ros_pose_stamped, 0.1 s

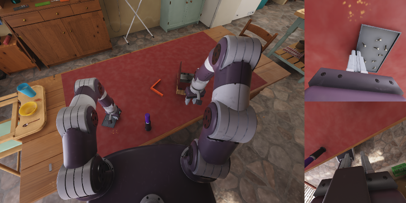R 403 -292 1005, 0 0 -100, 0 -100 0, 34. L 473 199 776, 6 -3 -100, 33 94 -1, 3. Base. Camera 12 -8 1672, 53 -7 -84, -13 -99 0
right_pose: {position: {x: 0.4025, y: -0.2915, z: 1.0050}, orientation: {x: 1.000, y: -0.001, z: 0.002, w: 0.000}}
right_gripper: {position: 0.0342}
left_pose: {position: {x: 0.4732, y: 0.1994, z: 0.7764}, orientation: {x: 0.166, y: 0.986, z: -0.008, w: 0.030}}
left_gripper: {position: 0.0029}
base: {forward: 0.0000, left: 0.0000, turn_left: 0.000}

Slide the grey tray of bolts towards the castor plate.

right_pose: {position: {x: 0.4027, y: -0.2920, z: 1.0048}, orientation: {x: 1.000, y: -0.001, z: 0.002, w: 0.000}}
left_pose: {position: {x: 0.4751, y: 0.1774, z: 0.7764}, orientation: {x: 0.168, y: 0.985, z: -0.010, w: 0.032}}
left_gripper: {position: 0.0000}
base: {forward: -0.0001, left: 0.0001, turn_left: 0.000}
